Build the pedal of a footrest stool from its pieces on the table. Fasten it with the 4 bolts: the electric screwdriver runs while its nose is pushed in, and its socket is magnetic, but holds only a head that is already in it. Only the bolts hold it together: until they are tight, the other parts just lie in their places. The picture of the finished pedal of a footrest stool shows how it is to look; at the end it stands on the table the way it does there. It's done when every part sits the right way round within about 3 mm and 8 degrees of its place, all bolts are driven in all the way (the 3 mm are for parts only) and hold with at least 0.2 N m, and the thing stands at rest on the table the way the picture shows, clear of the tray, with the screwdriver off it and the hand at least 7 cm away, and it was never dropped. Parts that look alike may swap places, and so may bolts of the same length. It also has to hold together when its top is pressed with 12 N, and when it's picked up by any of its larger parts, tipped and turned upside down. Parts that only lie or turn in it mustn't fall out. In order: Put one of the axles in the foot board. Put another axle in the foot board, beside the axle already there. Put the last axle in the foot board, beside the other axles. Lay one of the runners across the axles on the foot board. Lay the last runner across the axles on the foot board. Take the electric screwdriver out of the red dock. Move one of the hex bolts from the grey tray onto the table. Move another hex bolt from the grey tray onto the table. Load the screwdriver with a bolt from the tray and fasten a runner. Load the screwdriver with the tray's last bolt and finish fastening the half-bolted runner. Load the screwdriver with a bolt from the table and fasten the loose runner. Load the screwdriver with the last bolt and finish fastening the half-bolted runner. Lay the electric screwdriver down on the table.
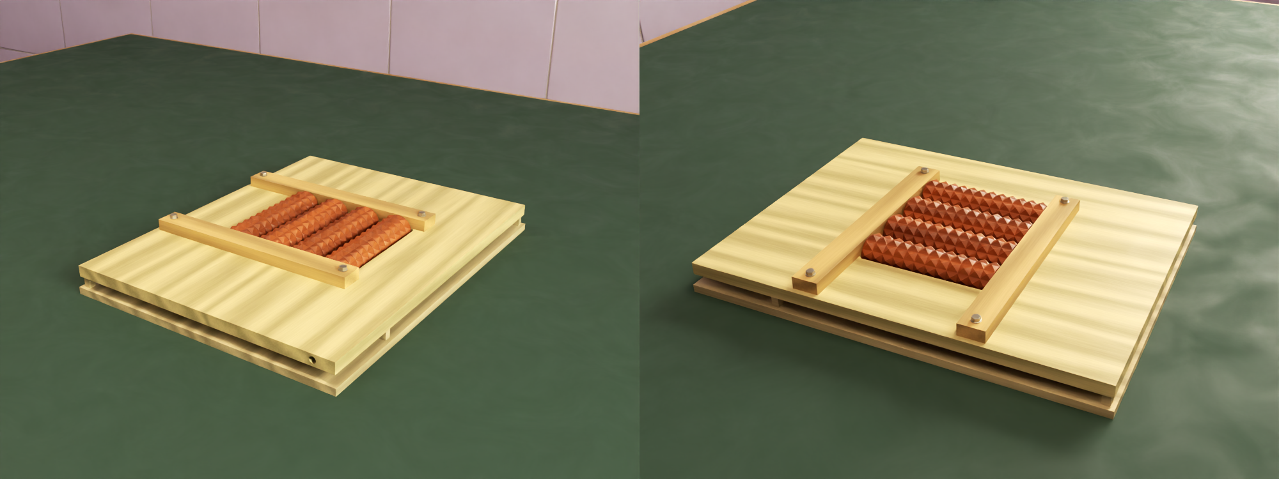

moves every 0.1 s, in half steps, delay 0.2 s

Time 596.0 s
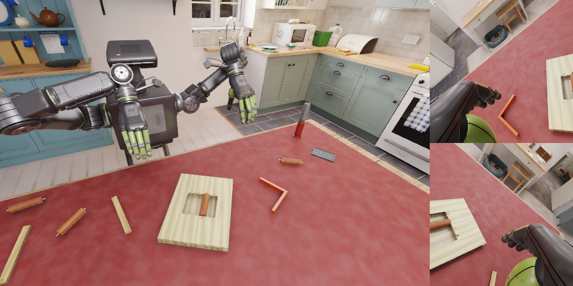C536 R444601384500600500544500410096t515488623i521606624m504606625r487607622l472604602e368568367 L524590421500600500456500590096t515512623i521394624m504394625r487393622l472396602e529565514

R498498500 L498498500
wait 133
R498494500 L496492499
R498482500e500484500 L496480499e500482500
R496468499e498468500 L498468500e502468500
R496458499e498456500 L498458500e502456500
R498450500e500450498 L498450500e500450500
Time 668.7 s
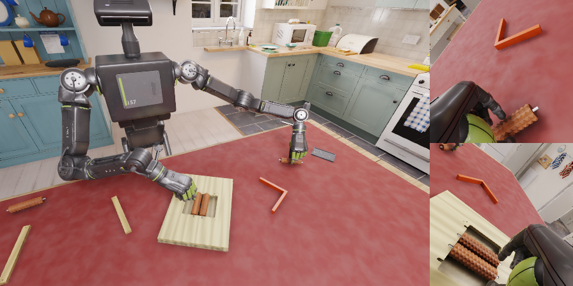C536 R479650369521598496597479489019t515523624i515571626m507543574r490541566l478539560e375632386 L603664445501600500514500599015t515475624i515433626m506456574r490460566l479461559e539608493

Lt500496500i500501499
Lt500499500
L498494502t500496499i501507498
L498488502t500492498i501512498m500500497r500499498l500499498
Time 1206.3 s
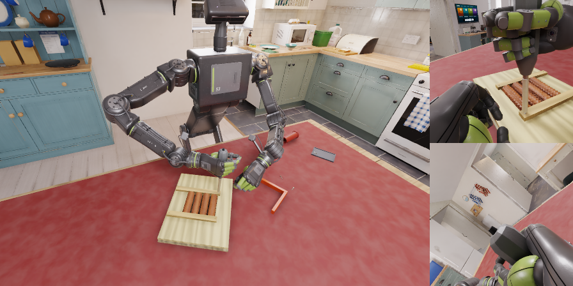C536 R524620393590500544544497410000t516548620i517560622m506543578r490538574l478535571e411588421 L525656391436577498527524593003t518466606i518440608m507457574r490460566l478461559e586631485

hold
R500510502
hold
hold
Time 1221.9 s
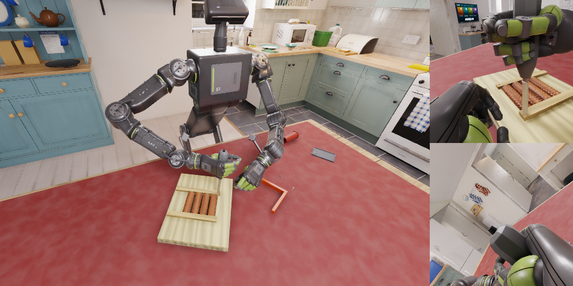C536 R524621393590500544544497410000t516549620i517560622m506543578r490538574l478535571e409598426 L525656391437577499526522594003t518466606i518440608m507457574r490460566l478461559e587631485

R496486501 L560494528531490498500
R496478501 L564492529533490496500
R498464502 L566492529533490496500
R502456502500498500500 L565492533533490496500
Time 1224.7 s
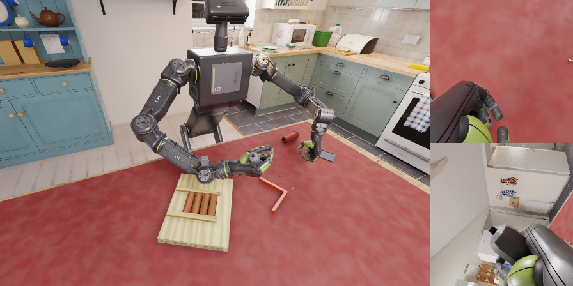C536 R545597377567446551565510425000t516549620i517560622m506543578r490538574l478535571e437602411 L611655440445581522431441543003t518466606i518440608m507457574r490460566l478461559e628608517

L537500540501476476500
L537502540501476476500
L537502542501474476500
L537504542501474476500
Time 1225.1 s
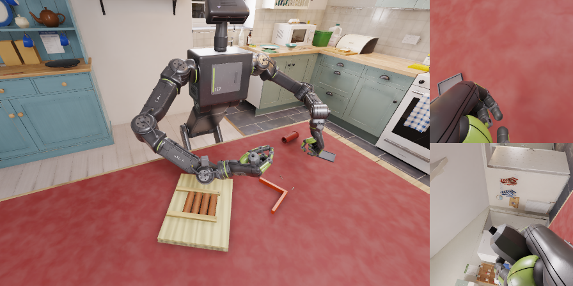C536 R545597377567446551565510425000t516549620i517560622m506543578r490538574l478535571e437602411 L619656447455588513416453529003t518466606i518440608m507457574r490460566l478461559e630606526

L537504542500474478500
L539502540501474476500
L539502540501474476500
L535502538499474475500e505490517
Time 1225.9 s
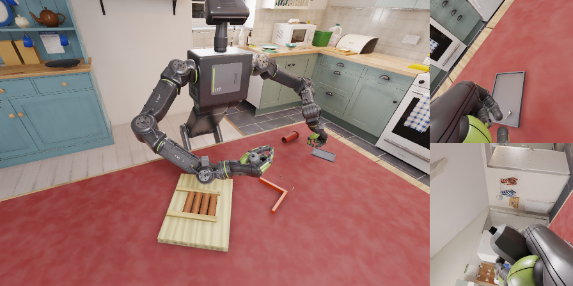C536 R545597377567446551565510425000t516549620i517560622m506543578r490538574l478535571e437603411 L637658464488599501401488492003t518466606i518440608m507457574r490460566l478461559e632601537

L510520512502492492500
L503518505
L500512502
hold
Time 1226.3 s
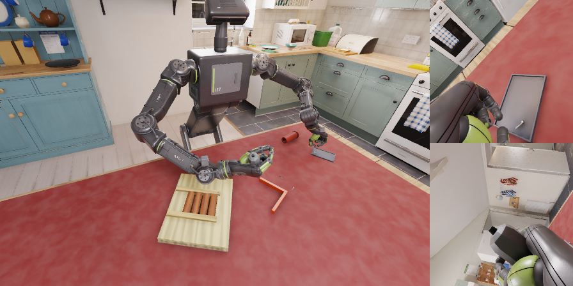C536 R545597377567446551565510425000t516549620i517560622m506543578r490538574l478535571e437603411 L643663469500600500402500478003t518466606i518440608m507457574r490460566l478461559e631603539

hold
L498498502
hold
hold
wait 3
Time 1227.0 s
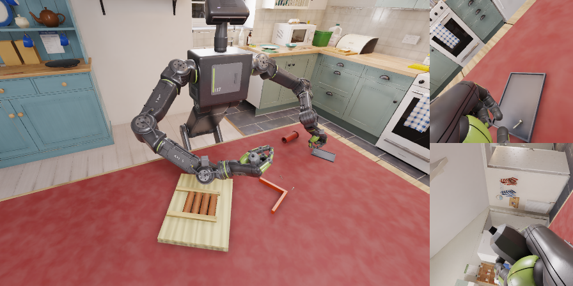C536 R545597377567446551565510425000t516549620i517560622m506543578r490538574l478535571e437603411 L643665470500600501402500478003t518466606i518440608m507457574r490460566l478461559e631603539

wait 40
L499504496500494500500
L500512490500488500500
L500516490498488500500
L500516492498488500500
L501514494500490500500
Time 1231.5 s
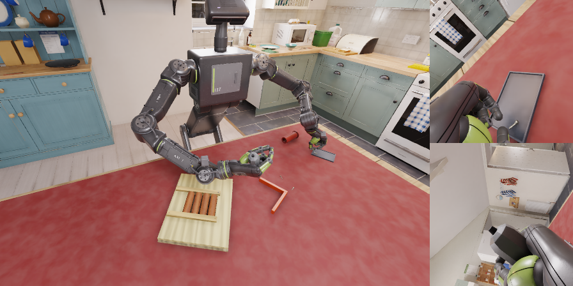C536 R545597377567446551565510425000t516549620i517560622m506543578r490538574l478535571e437603411 L643667468500600501404500473003t518466606i518440608m507457574r490460566l478461559e630606536

L499510496
L498508498500498500500
L498504500
hold
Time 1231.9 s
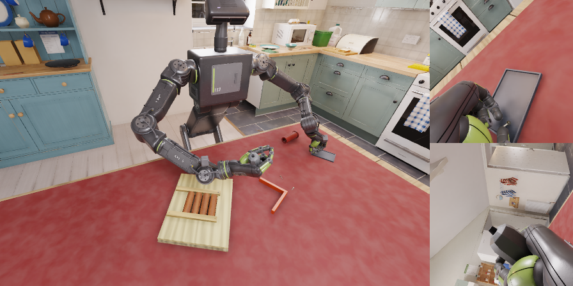C536 R545597377567446551565510425000t516549620i517560622m506543578r490538574l478535571e437603411 L644670466500600500406500467003t518466606i518440608m507457574r490460566l478461559e629609533

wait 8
Lt500498499i500502499m500500499r500500499l501500499
L500500502m500500497r500500497l501500498
Ll500500497
L498500502i500501500m500500497r500500497
L498500502t500501501i500499501m499500502r500500502l500500502
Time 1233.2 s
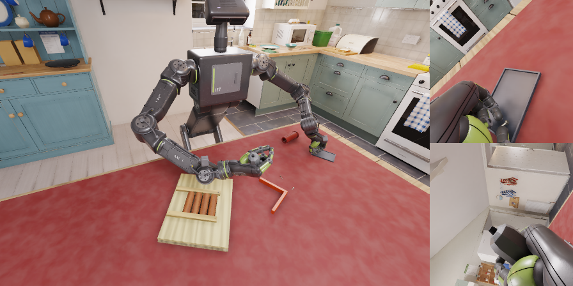C536 R545597377567446551565510425000t516549620i517560622m506543578r490538574l478535571e437603411 L644671466500600500406500467001t518464606i518441607m507457572r490460565l479460558e628609533

L498500502r500500502l500500502
L498500502m500500502
Lm500500502r500500501l500500501
L498500502t500499499i500502499m500499500r499500500
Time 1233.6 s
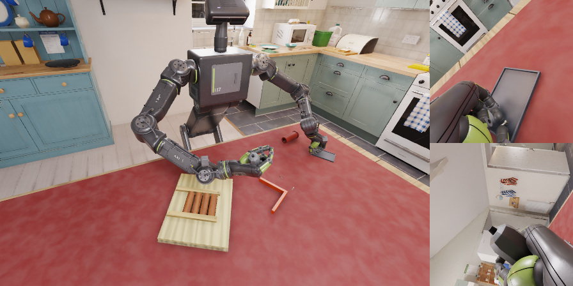C536 R545597377567446551565510425000t516549620i517560622m506543578r490538574l478535571e437603411 L644671466500600500406500467001t518464606i518441608m506457572r490460565l479461558e628609533

Lm500500498r500500498l501500499
L500500502t500499500i500502499m500500497r500500497l501500497
Lm500500497r500500497
Lm500500497r500499498
Lr500499498l500499499
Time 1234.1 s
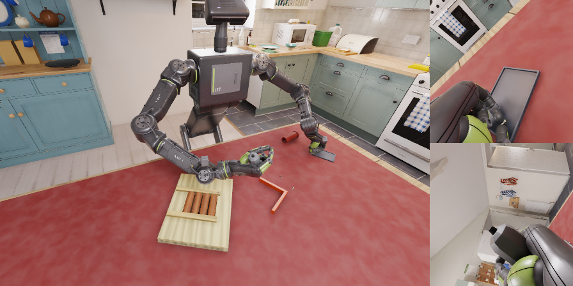C536 R545597377567446551565510425000t516549620i517560622m506543578r490538574l478535571e437603411 L644671466499600500406499467000t518463605i519442607m506457571r490460563l479460557e628610533

Lt500499500i500501500m500500499
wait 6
L498500500
hold
hold
hold
L500498502
L504498503
L508500502
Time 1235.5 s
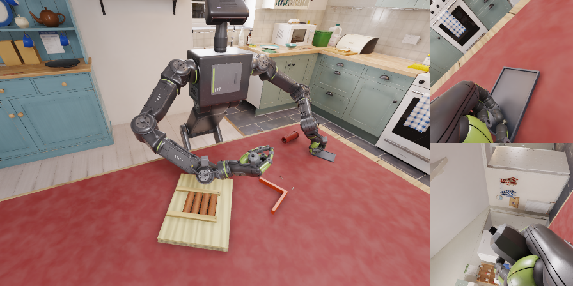C536 R545597377567446551565510425000t516549620i517560622m506543578r490538574l478535571e437603411 L644671466500600500406500467000t518462605i519443607m506457568r490459561l479460555e628610533

L510498502
L508498502i500500501
L506498501
R498498502500500500500 L496498501t500499500
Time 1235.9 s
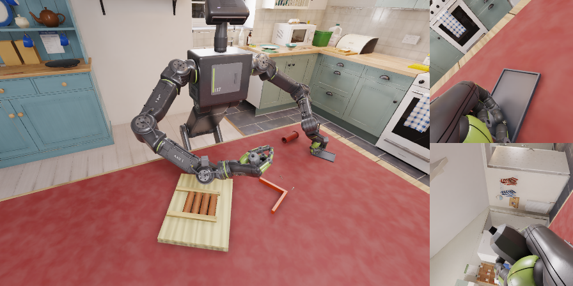C536 R545597377567446551565510425000t516549620i517560622m506543578r490538574l478535571e437603411 L645672466500600500406500467000t518462605i519444606m506457568r490459561l479460555e628609533

hold
Li500501500
hold
Lt500499500
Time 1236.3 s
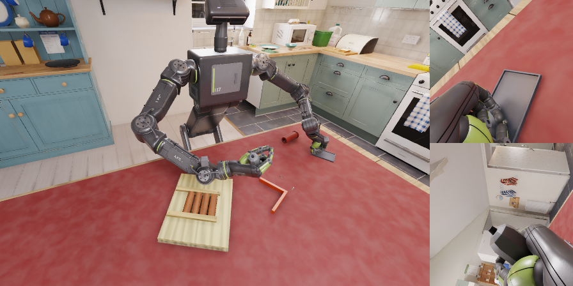C536 R545597377567445551565510425000t516549620i517560622m506543578r490538574l478535571e437603411 L645671466500600500406500467000t518461605i519444607m506457568r490459561l479460555e628609533

hold
hold
hold
hold
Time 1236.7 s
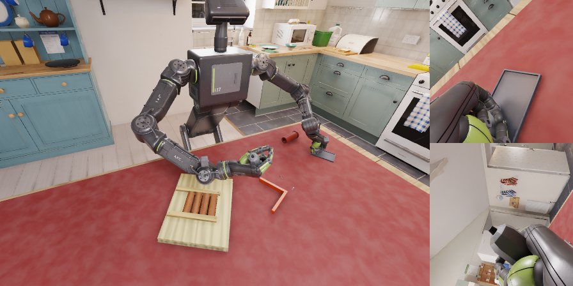C536 R545597377567445551565510425000t516549620i517560622m506543578r490538574l478535571e437603411 L645671466500600500406500467000t518461605i519445607m506457568r490459561l479460555e628609533

hold
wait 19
L502498500
L504498501
hold
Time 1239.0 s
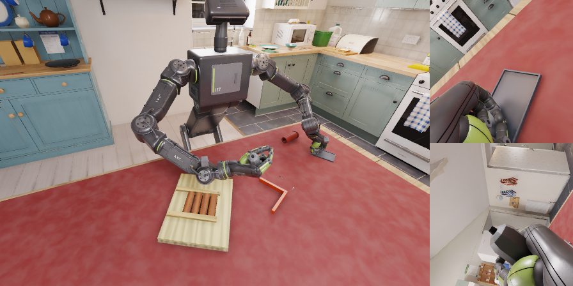C536 R545597377567445551565510425000t516549620i517560622m506543578r490538574l478535571e437603411 L645671466500600500406500467000t518460605i519445607m506457568r490459561l479460555e628609533

hold
hold
hold
Le496508501
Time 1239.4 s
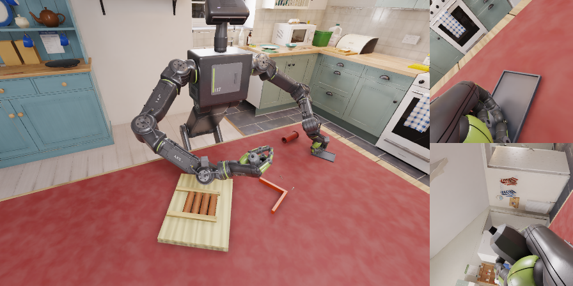C536 R545597377567445551565510425000t516549620i517560622m506543578r490538574l478535571e437603411 L646671466499600500406500467000t518460605i519446606m506457568r490459561l479460555e628609533

hold
Li500501500
hold
Lt500499500
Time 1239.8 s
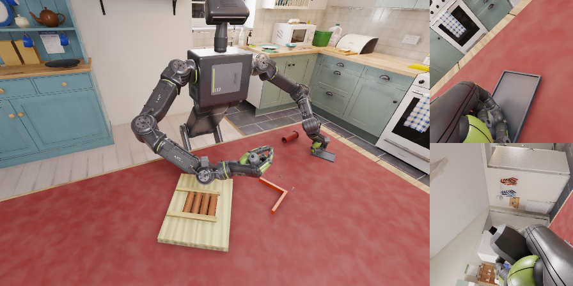C536 R545597377567445551565510425000t516549620i517560622m506543578r490538574l478535571e437603411 L646671466499600500406500467000t518460605i519445607m506457568r490459561l479460555e628610534

hold
hold
hold
hold
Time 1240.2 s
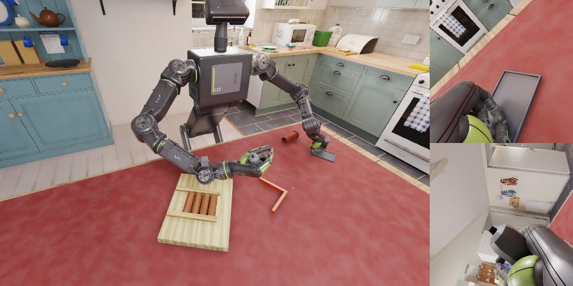C536 R545597377567445551565510425000t516549620i517560622m506543578r490538574l478535571e437603411 L646671466499600500406500467000t518460605i519446607m506457568r490459561l479460555e628610534

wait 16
L500498502498500498500t500501500i500499500
Lt500502500i500498500
hold
L498498502
Lt500501500
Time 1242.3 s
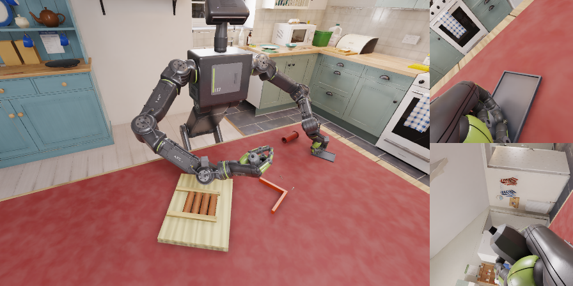C536 R545597377567445551565510425000t516549620i517560622m506543578r490538574l478535571e437603411 L646671466500600500406500467000t518461605i519445607m506457568r490459561l479460555e628610534

L498500502
Li499499501m500500506r500501505l500501504
Lt499500501i499499502m500500503r500500502l500501502
R500496502 Lt500496501i500503502m500500505r500501504l500501504
Lr500500502
Lt500496500i500504500
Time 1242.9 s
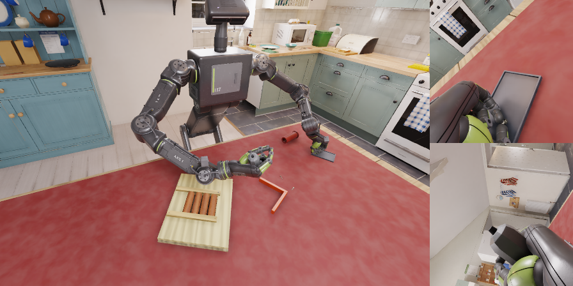C536 R545597377567445551565510425000t516549620i517560622m506543578r490538574l478535571e437603411 L646672466501600499406500467000t518462606i519444607m506457572r490460564l479460558e628610534

Lt500500499i500501499
Lt500498498i501503498m500500498r500500499l500500498
L498500502t501496497i501504497m500500497r500500497l501500497
Lt500496498m500500497
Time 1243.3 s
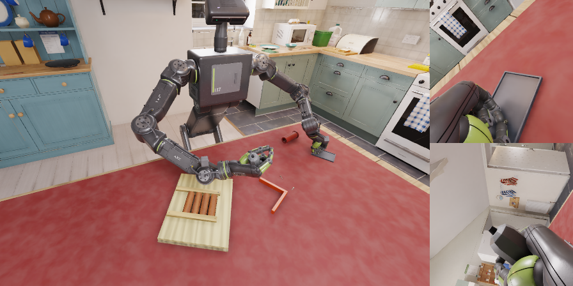C536 R545597377567445551565510425000t516549620i517560622m506543578r490538574l478535571e437603411 L646671466501600499406501467000t518460607i519446608m506457574r490460566l479461560e628610534

Li500504498m500500497r500500497l501499497
Lm500500497r500500497
Lm500500497l500500498
Lm500500497r500500497l500500498
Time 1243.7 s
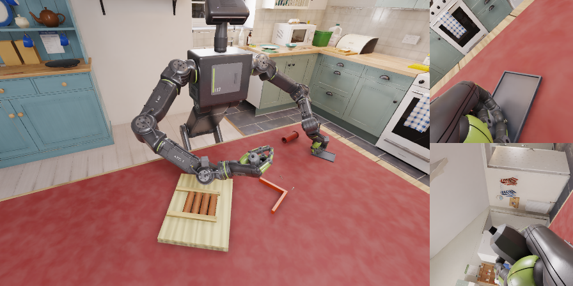C536 R545597377567445551565510425000t516549620i517560622m506543578r490538574l478535571e437603411 L646671466501600500406500467000t518459606i519446607m506457571r490460563l479461557e628610534

Lm500500497l500500498
Lm500500497r500499497l500499498
Lm500500497l500499498
Lr499499498l500499498
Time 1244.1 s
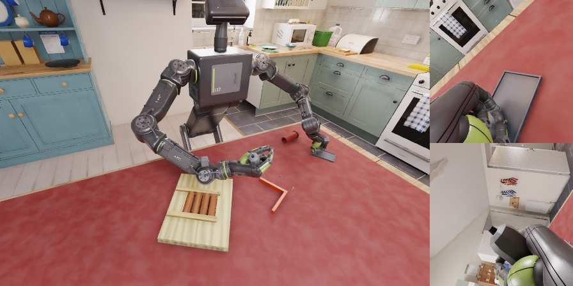C536 R545597377567445551565510425000t516549620i517560622m506543578r490538574l478535571e437603411 L646671466501600500406500467000t518459606i519446607m507457567r490460559l479460554e628610534

Lm500499498r499499498e445578509
Ll500499499
Lm500499499r500499499
Lt500497499i500503499r500499500
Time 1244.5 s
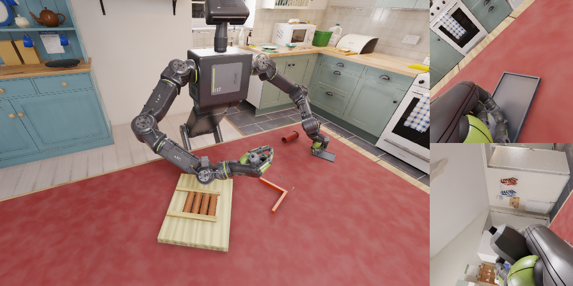C536 R545597377567445551565510425000t516549620i517560622m506543578r490538574l478535571e437603411 L646671465500600499405500468000t518459606i519446607m507456564r490459557l478459552e625615534

L500500502500500500500m500500501r500499501l501500501
Ll501501501
Lm500500502r500500501
Ll500501501
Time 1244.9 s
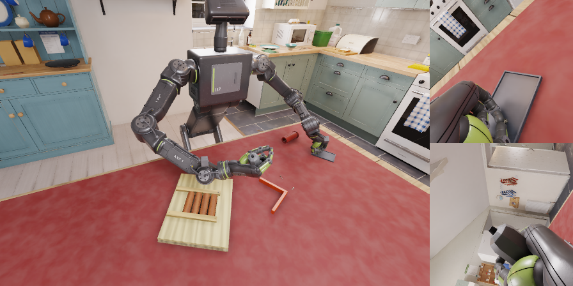C536 R545597377567445551565510425000t516549620i517560622m506543578r490538574l478535571e437603411 L646671466500600499406500467000t518459606i519446607m507456564r490458557l478458552e621620535

Lr500500501
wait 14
Lm500500501
L500494502r500501501l501500501
L500488502t501497499m500501502
L500482500r500501502l500500501
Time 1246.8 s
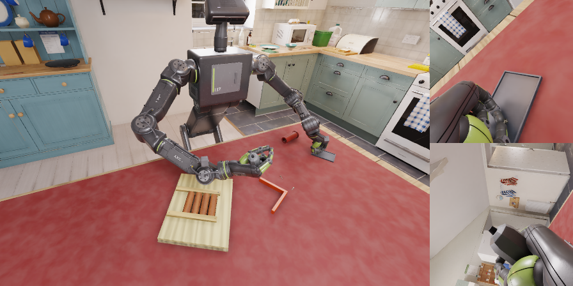C536 R545597377567445551565510425000t516549620i517560622m506543578r490538574l478535571e437603411 L646671466500600499406500467000t518459606i519446607m507456566r490458558l478459553e621620535

L498476500t501496498i501504498r500500501l500500501
L498472502502500500500
L498474502t500495497i501505497m500499499r500499499l500500499
L498480502i501506497r500499498
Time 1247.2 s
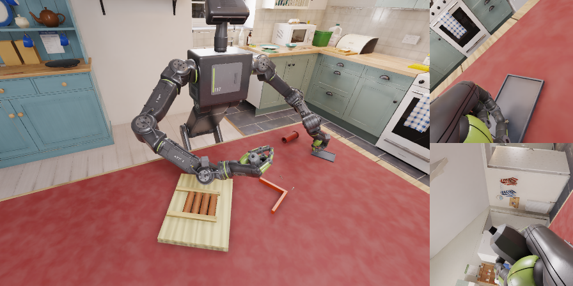C536 R545597377567445551565510425000t516549620i517560622m506543578r490538574l478535571e437603411 L646668466500600499406500467000t518459606i519446608m507457567r490459560l478459554e622619535

L500486502t501494496i501506496m500499498l500499498
Lt501493496i501507496m500500498r500500498
Lm500500498r500499498l500499499
Lm500500498l500500499
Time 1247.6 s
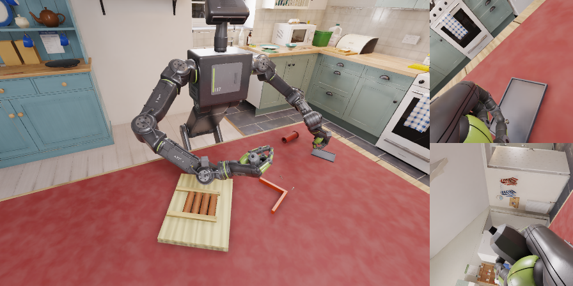C536 R545597377567445551565510425000t516549620i517560622m506543578r490538574l478535571e437603411 L646664466500600500406500467000t518459606i519447608m507455565r490458558l478459553e623618535

hold
hold
Lr500500499
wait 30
Li502507495
hold
hold
